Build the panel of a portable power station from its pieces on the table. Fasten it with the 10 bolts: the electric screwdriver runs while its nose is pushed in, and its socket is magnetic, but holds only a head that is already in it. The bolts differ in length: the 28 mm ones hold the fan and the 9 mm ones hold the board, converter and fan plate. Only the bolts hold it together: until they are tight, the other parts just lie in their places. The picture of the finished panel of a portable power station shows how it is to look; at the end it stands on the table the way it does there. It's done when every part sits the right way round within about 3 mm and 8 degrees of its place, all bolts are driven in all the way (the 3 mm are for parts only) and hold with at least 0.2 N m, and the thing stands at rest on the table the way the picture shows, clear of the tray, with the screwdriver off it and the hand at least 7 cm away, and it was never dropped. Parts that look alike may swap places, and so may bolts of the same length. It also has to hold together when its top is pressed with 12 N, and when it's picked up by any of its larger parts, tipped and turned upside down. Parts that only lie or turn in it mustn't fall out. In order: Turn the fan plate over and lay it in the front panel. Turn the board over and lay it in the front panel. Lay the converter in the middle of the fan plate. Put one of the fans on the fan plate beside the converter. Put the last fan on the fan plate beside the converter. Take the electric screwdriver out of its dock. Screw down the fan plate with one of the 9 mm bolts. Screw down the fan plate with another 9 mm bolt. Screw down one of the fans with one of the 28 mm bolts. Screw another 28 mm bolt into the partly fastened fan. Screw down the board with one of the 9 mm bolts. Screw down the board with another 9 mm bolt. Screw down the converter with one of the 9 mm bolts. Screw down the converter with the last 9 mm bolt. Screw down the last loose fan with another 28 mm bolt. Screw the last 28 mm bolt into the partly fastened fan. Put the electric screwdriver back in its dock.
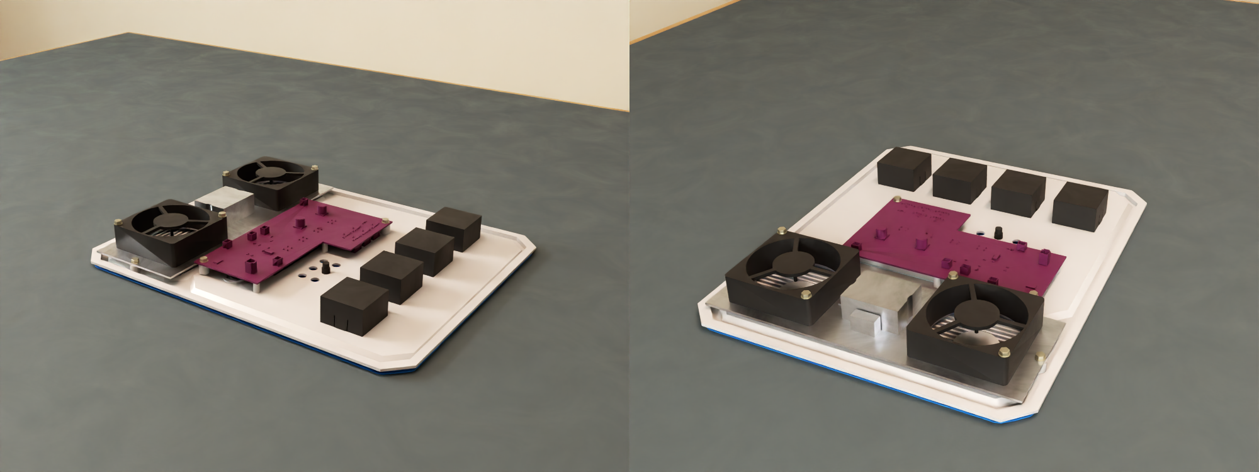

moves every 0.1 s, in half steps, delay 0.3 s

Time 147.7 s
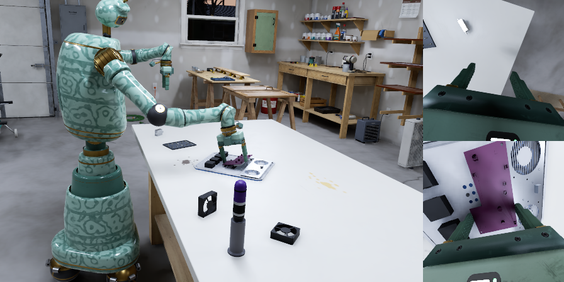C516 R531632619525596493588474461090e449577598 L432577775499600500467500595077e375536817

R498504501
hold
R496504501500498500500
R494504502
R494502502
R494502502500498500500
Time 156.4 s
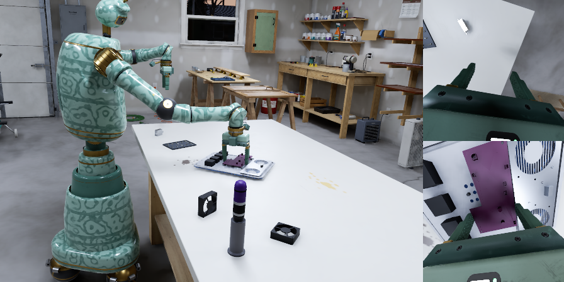C516 R531632619506600500592494460090e457573608 L433577775499600500467500595077e376536817

R499484503489502483500
R499490503492502488500
R497500499495500493500
R497506499
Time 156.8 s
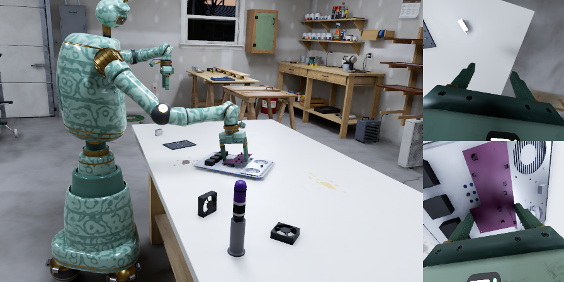C516 R531630619519598492590479462090e452577603 L432577775499600500467500595077e376536817

hold
R500502500
hold
hold
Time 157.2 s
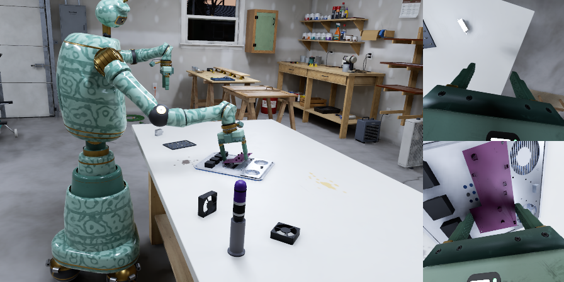C516 R531630619523597489589474462090e450579602 L432577775499600500467500595077e375536817

hold
R497498499
hold
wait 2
R500500500
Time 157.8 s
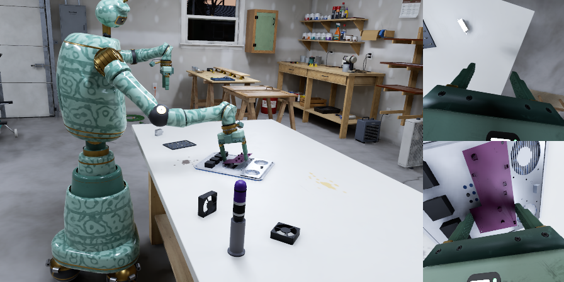C516 R531630619523597489589474462090e450579602 L433577775499600500467500595077e376536817

R500502500
hold
R498500501
R499502498
R499502498
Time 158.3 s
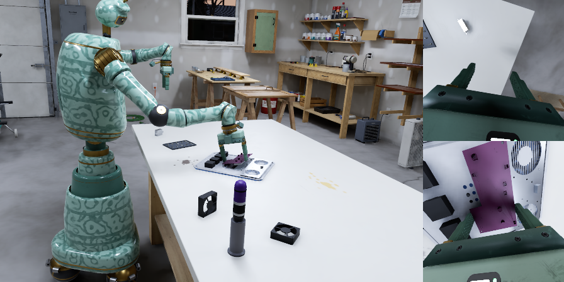C516 R531631619523597489589474462090e450579602 L433577775499600500467500595077e376536817

R498502497
R498502497
R498502497
R498504497
